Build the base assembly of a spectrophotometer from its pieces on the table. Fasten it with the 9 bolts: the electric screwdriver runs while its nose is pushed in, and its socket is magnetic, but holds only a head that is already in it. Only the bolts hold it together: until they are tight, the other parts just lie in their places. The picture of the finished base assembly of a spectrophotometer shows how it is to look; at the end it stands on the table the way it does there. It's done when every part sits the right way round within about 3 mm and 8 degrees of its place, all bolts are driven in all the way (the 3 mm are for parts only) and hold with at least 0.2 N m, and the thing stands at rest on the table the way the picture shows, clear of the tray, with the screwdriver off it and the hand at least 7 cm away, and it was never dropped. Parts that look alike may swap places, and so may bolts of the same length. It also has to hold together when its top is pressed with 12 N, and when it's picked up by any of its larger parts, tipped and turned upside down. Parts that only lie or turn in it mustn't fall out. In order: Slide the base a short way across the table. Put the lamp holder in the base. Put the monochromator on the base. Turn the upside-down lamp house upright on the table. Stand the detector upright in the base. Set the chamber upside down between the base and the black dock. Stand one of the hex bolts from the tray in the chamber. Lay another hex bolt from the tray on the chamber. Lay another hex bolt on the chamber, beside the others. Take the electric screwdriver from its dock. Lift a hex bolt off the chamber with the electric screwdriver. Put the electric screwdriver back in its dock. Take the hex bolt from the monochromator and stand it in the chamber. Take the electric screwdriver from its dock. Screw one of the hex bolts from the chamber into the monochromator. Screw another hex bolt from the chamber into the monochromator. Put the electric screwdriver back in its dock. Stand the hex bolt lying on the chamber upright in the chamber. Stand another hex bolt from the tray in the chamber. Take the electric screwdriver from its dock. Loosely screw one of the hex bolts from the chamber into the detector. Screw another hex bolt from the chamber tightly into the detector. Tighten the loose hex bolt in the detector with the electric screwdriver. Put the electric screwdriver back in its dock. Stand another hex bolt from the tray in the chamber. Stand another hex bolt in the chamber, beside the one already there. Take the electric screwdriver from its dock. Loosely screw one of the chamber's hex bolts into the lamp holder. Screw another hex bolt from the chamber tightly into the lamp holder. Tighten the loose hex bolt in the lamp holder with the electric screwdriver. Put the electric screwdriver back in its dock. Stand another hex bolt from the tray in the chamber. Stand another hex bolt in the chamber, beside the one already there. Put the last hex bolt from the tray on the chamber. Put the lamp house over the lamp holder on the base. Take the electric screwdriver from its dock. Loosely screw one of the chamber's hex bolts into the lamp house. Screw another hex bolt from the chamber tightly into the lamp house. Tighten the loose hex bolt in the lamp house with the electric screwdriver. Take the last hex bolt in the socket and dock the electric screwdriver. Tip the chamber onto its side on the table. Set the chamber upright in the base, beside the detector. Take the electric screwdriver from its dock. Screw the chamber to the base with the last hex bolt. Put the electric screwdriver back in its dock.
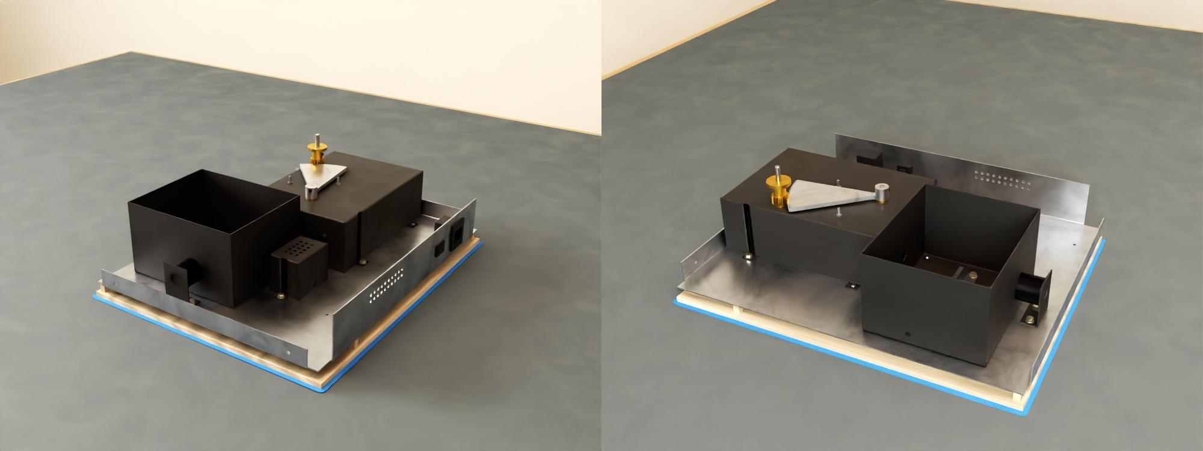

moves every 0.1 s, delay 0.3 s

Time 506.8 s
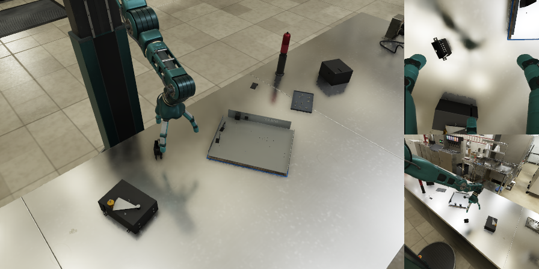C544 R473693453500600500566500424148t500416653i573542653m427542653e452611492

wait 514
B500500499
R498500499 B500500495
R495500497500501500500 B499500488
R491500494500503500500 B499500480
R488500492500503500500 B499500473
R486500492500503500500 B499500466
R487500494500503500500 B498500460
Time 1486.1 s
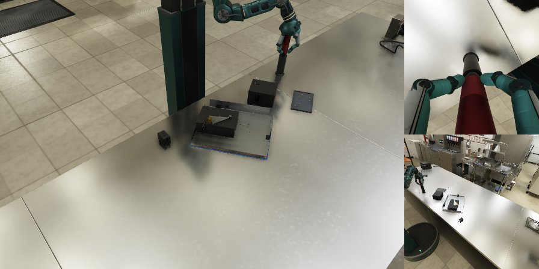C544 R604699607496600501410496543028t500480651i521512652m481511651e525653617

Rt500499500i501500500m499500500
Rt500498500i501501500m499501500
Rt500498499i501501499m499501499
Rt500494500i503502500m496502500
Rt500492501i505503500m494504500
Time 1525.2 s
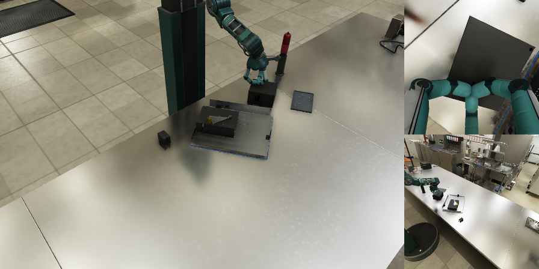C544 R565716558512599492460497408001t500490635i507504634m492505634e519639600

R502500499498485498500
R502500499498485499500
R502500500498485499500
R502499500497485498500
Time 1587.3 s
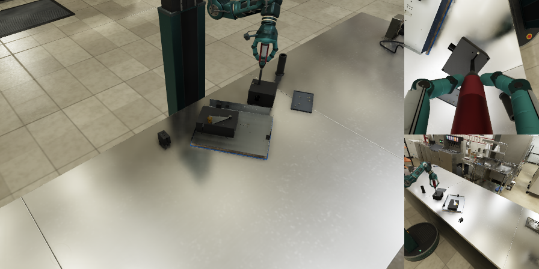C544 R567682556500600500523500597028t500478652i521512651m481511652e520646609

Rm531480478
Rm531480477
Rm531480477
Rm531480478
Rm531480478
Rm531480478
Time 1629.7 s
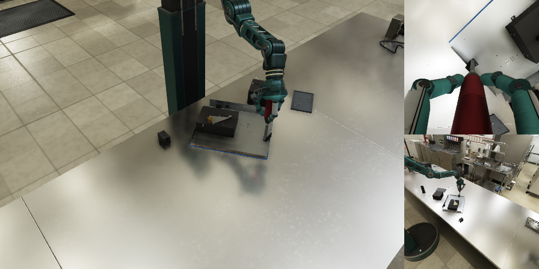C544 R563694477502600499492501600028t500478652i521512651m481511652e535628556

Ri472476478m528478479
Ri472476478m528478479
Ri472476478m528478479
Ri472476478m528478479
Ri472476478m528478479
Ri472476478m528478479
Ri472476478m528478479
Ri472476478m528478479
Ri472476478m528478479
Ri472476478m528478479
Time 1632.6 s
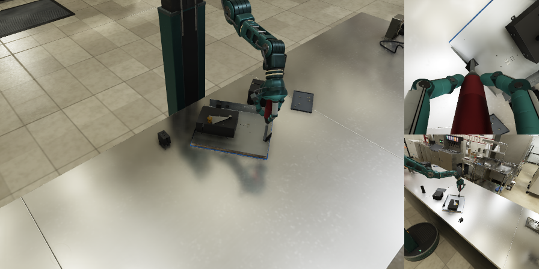C544 R563694477502600499492501600028t500478652i521512651m481511652e535628556

Ri472476478m528478479
Ri472476478m528478479
Ri472476478m528478479
Ri472476478m528478479
Ri472476478m528478479
Ri472476478m528478479
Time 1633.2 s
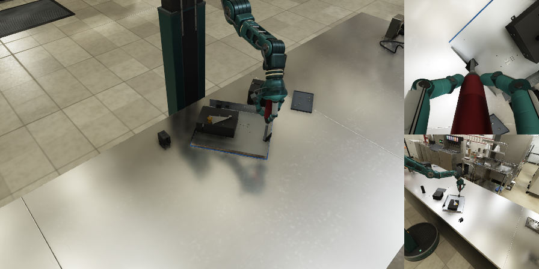C544 R563694477502600499492501600028t500478652i521512651m481511652e535628556

Ri472476478m528478479
Ri472476478m528478479
Ri472476478m528478479
Ri472476478m528478479
Ri472476478m528478479
Ri472476478m528478479
Ri472476478m528478479
Ri472476478m528478479
Ri472476478m528478479
Ri472476478m528478479
Ri472476478m528478479
Ri472476478m528478479
Ri472476478m528478479
Ri472476478m528478479
Ri472476478m528478479
Ri472476478m528478479
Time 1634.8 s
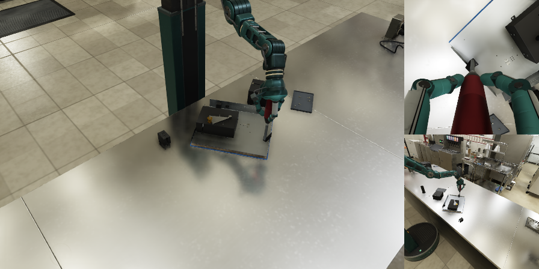C544 R563694477502600499492501600028t500478652i521512651m481511652e535628556

Ri472476478m527478479
Ri472476478m527478479
Ri472476478m527478480
Ri472476478m527478480
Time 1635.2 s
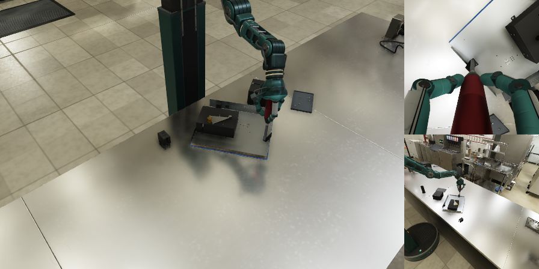C544 R563694477502600499492501600028t500478652i521512651m481511652e535628556

Ri472476478m527478480
Ri472476478m527478480
Ri472476478m527478480
Ri472476478m527478480
Ri472476478m527478480
Ri472476478m527478480
Ri472476478m527478480
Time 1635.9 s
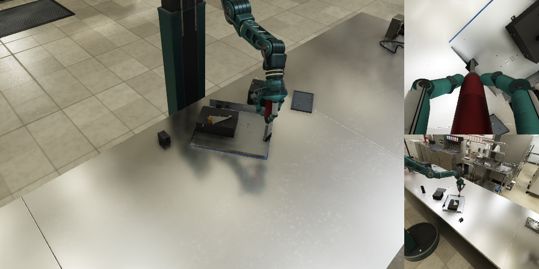C544 R563694477502600499492501600028t500478652i521512651m481511652e535628556

Ri472476478m527478480
Ri472476478m527478480
Ri472476478m527478480
Ri472476478m527478480
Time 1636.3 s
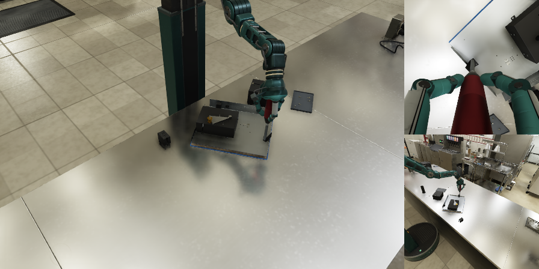C544 R563694477502600499492501600028t500478652i521512651m481511652e535628556

Ri472476478m527478480
Ri472476478m527478480
Ri472476478m527478480
Ri472476478m527478480
Ri472476478m527478480
Ri472476478m527478480
Ri472476478m527478480
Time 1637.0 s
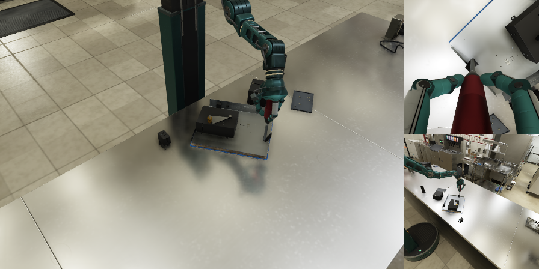C544 R563694477502600499492501600028t500478652i521512651m481511652e535628556

Ri472476478m527478480
Ri472476478m527478480
Ri472476478m527478480
Ri472476478m527478480
Ri472476478m527478480
Ri472476478m527478480
Ri472476478m527478480
R500500500i472476478m527478480
R500501500i472476478m527478480
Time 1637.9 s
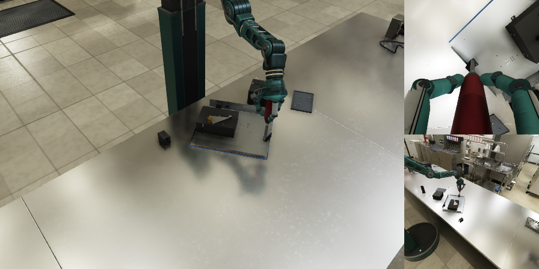C544 R563694477502600499492501600028t500478652i521512651m481511652e535628556

R499500500i472476478m527478480
Ri472476478m527478480
Ri472476478m527478480
Ri472476478m527478480
Ri472476478m527478480
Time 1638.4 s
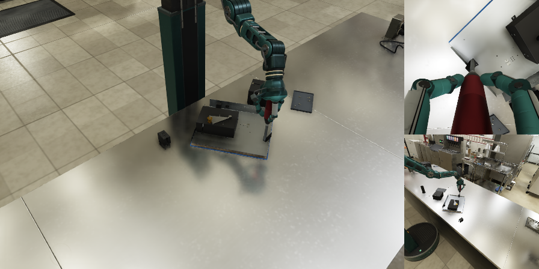C544 R562694477502600499492501600028t500478652i521512651m481511652e535628556

Ri472476478m527478480
Ri472476478m527478480
Ri472476478m527478480
Ri472476478m527478480
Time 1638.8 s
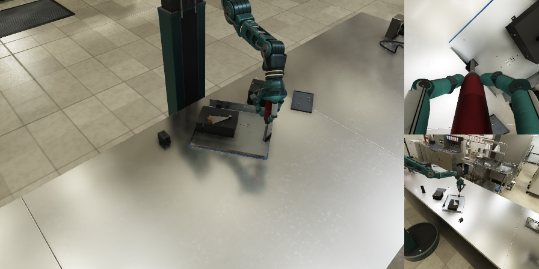C544 R562694477502600499492501600028t500478652i521512651m481511652e535628556

R499500501i472476478m527478480
R498501500i472476478m527478480
R499501500500500501500i472476478m527478480
Ri472476478m527478480
Ri472476478m527478480
R500500501i472476478m527478480
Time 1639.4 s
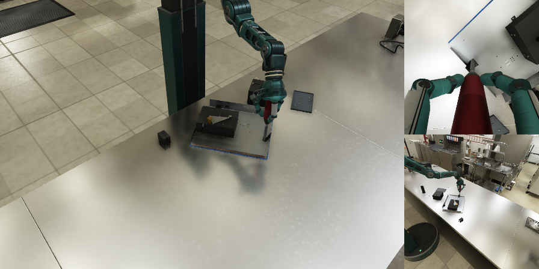C544 R562695477501600499492501600028t500478652i521512651m481511652e535627556

Ri472476478m527478480
Ri472476478m527478480
R500500500i472476478m527478480
Ri472476478m527478480
Ri472476478m527478480
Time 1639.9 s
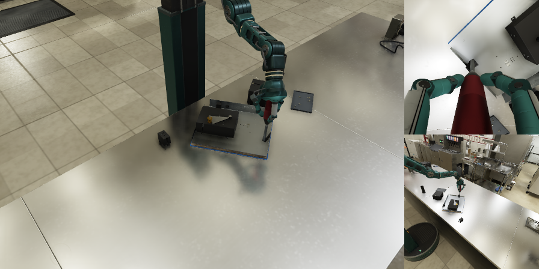C544 R562695477501600499492501600028t500478652i521512651m481511652e535628556

Ri472476478m527478480
Ri472476478m527478480
Ri472476478m527478480
Ri472476478m527478480
Ri472476478m527478480
Ri472476478m527478480
Ri472476478m527478480
Ri472476478m527478480
Ri472476478m527478480
Ri472476478m527478480
Ri472476478m527478480
Ri472476478m527478480
Ri472476478m527478480
Ri472476478m527478480
Ri472476478m527478480
Ri472476478m527478480
Ri472476478m527478480
Ri472476478m527478480
Ri472476478m527478480
Ri472476478m527478480
Ri472476478m527478480
Ri472476478m527478480
Ri472476478m527478480
Ri472476478m527478480
Ri472476478m527478480
Ri472476478m527478480
Ri472476478m527478480
Ri472476478m527478480
Ri472476478m527478480
Ri472476478m527478480
Ri472476478m527478480
Ri472476478m527478480
Ri472476478m527478480
Ri472476478m527478480
Ri472476478m527478480
Ri472476478m527478480
Ri472476478m527478480
Ri472475478m527478480
Ri472475478m527478480
Ri472475478m527478480
Ri472475478m527478480
Ri472475478m527478480
Ri472475478m527478480
Ri472475478m527478480
Ri472475478m527478480
Ri472475478m527478480
Ri472475478m527478480
Ri472475478m527478480
Ri472475478m527478480
Ri472475478m527478480
Ri472475478m527478480
Ri472475478m527478480
Ri472475478m527478480
Ri472475478m527478480
Ri472475478m527478480
Ri472475478m527478480
Ri472475478m527478480
Ri472475478m527478480
Ri472475478m527478480
Ri472475478m527478480
Ri472475478m527478480
Ri472475478m527478480
Ri472475478m526478480
Ri472475478m526478480
Ri472475478m526478480
Ri473475478m526478480
R500501500i473475478m526478480
R500502500i473475478m526478480
R500504500i472475478m526478480
R499506500i472475478m526478480
R499506500i472475478m526478480
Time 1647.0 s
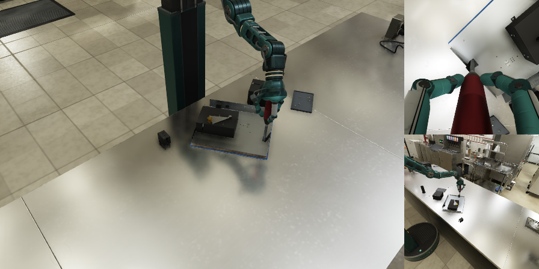C544 R562695477501600499492501600028t500478652i521512651m481511652e535627555

R500505501i473475478m526478480
Ri473475478m526478480
Ri473475478m526478480
Ri473475478m526478480
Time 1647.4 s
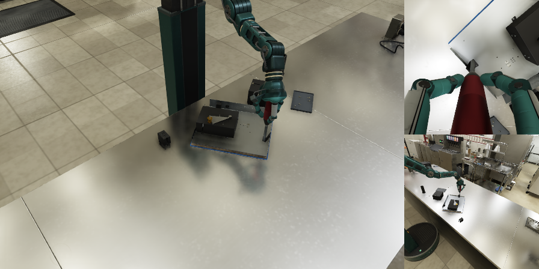C544 R562696477501600499492501600028t500478652i521512651m481511652e535626555

Ri473475478m526478480
Ri473475478m526478480
Ri473475478m526478480
Ri473475478m526478480
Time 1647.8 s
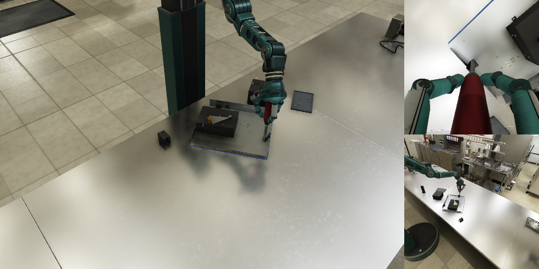C544 R562696477501600499492501600028t500478652i521512651m481511652e535627555

Ri473475478m526478480
R499501500i473475478m526478480
R499498500i473475478m526478480
Ri473475478m526478480
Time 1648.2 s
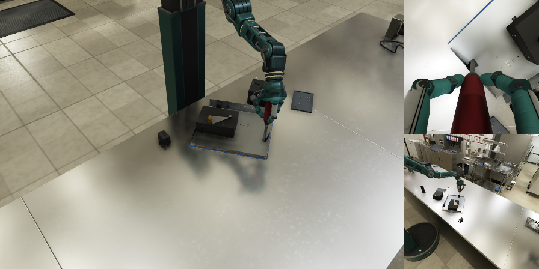C544 R562696477501600499492501600028t500478652i521512651m481511652e535627555

Ri473475478m526478480
Ri473475478m526478480
Ri473475478m526478480
Ri473475478m526478480
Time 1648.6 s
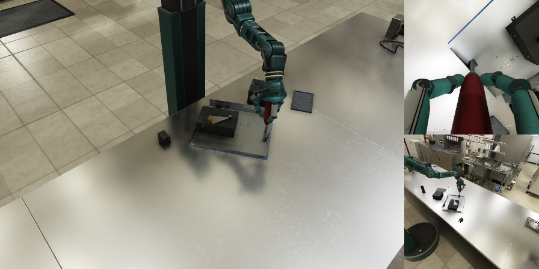C544 R562695477501600499492501600028t500478652i521512651m481511652e535627555

Ri473475478m526478480
Ri473475478m526478480
Ri473475478m526478480
Ri473475478m526478480
Ri473475478m526478480
Ri473475478m526478480
Ri473475478m526478480
Ri473475478m526478480
Ri473475478m526478480
Ri473475478m526478480
Ri473475478m526478480
Ri473475478m526478480
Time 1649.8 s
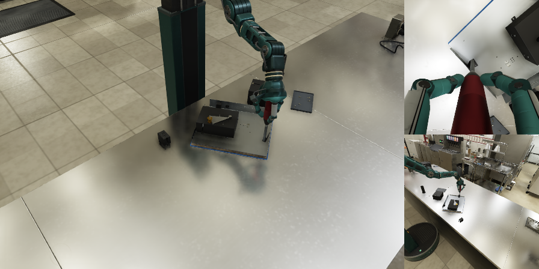C544 R562695477501600499492501600028t500478652i521512651m481511652e535627555

Ri473475478m526478480
Ri473475478m526478480
Ri473475478m526478480
Ri473475478m526478480
Ri473475478m526478480
Ri473475478m526478480
Ri473475478m526478480
Ri473475478m526478481
Ri473475478m526478481
Ri473475478m526478480
Ri473475478m526478480
Ri473475478m526478480
Ri473475478m526478481
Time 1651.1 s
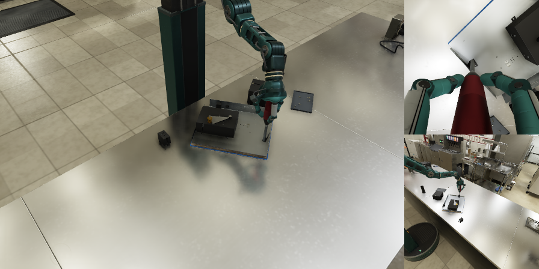C544 R562695477501600499492501600028t500478652i521512651m481511652e535627555

Ri473475478m526478481
Ri473475478m526478481
Ri473475478m526478480
Ri473475479m526478481
Ri473475479m526478481
Ri473475478m526478481
Ri473475478m526478481
Ri473475478m526478481
Ri473475479m526478481
Ri473475479m526478481
Ri473475479m526478481
Ri473475478m526478481
R500498500i473475478m526478481
R500493501i473475479m526478481
R500486500i473475478m526478480
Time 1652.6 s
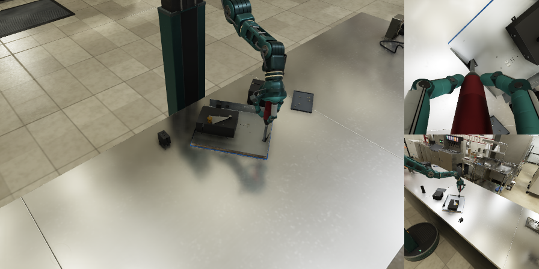C544 R562695477501600499492501600028t500478652i521512651m481511652e535627555

R501476500i473475478m526478480
R501469504i473475478m526478480
R500465510500499500500i473475479m526478481
R499469521500498500500i473475479m526478481
